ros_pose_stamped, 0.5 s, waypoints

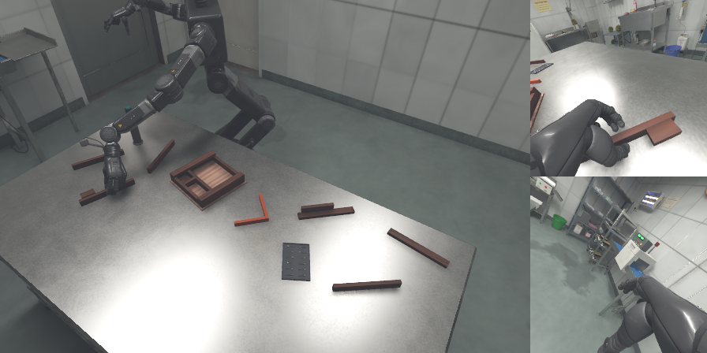R 493 -301 273, 30 6 -95, 93 19 31, 96, tips 15 -12 123, 23 106 124, 6 106 125, -10 40 66, -21 39 59. L 486 756 27, 37 17 -91, 42 -91 0, 28, tips 15 -26 125, 24 -68 125, 6 -68 125, -10 -41 66, -22 -39 60. Base. Camera 62 1891 1059, -14 -72 -68, -98 19 1
right_pose: {position: {x: 0.4926, y: -0.3010, z: 0.2734}, orientation: {x: 0.623, y: 0.767, z: 0.121, w: 0.098}}
right_gripper: {position: 0.0960}
right_thumb: {thumb_x: 0.0151, thumb_y: -0.0123, thumb_z: 0.1230}
right_index: {index_x: 0.0233, index_y: 0.1056, index_z: 0.1243}
right_middle: {middle_x: 0.0062, middle_y: 0.1063, middle_z: 0.1253}
right_ring: {ring_x: -0.0100, ring_y: 0.0396, ring_z: 0.0662}
right_little: {little_x: -0.0213, little_y: 0.0391, little_z: 0.0594}
left_pose: {position: {x: 0.4857, y: 0.7561, z: 0.0266}, orientation: {x: -0.956, y: -0.211, z: -0.202, w: 0.044}}
left_gripper: {position: 0.0276}
left_thumb: {thumb_x: 0.0151, thumb_y: -0.0255, thumb_z: 0.1245}
left_index: {index_x: 0.0236, index_y: -0.0678, index_z: 0.1254}
left_middle: {middle_x: 0.0061, middle_y: -0.0685, middle_z: 0.1252}
left_ring: {ring_x: -0.0100, ring_y: -0.0406, ring_z: 0.0664}
left_little: {little_x: -0.0216, little_y: -0.0394, little_z: 0.0598}
base: {forward: 0.0000, left: 0.0000, turn_left: 0.000}

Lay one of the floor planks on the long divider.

right_pose: {position: {x: 0.4926, y: -0.3010, z: 0.2734}, orientation: {x: 0.623, y: 0.767, z: 0.122, w: 0.098}}
right_thumb: {thumb_x: 0.0149, thumb_y: -0.0119, thumb_z: 0.1231}
right_index: {index_x: 0.0226, index_y: 0.1057, index_z: 0.1242}
right_ring: {ring_x: -0.0102, ring_y: 0.0397, ring_z: 0.0670}
right_little: {little_x: -0.0211, little_y: 0.0392, little_z: 0.0594}
left_pose: {position: {x: 0.4886, y: 0.7564, z: 0.0199}, orientation: {x: -0.955, y: -0.211, z: -0.202, w: 0.045}}
left_gripper: {position: 0.0274}
left_thumb: {thumb_x: 0.0152, thumb_y: -0.0255, thumb_z: 0.1245}
left_middle: {middle_x: 0.0060, middle_y: -0.0679, middle_z: 0.1254}
left_ring: {ring_x: -0.0101, ring_y: -0.0409, ring_z: 0.0663}
left_little: {little_x: -0.0213, little_y: -0.0394, little_z: 0.0602}
base: {forward: -0.0001, left: 0.0001, turn_left: 0.000}
